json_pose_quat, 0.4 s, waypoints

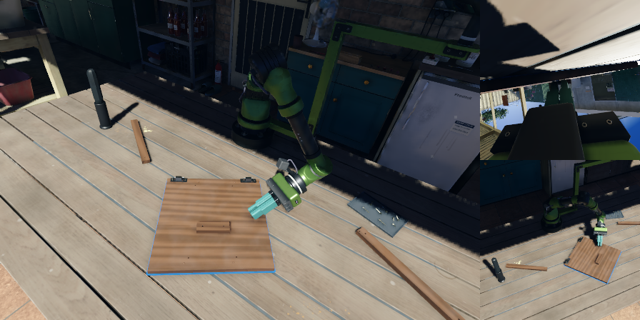R 349 228 31, 76 -43 -49, 49 87 0, 6. Camera 792 431 593, -67 -40 -62, -57 82 8
{"arm": {"position": [0.349, 0.228, 0.031], "rotation": [0.491, 0.219, 0.833, -0.129], "gripper": 0.006}}

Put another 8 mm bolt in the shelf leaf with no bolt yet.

{"arm": {"position": [0.349, 0.228, 0.033], "rotation": [0.489, 0.218, 0.835, -0.128], "gripper": 0.000}}
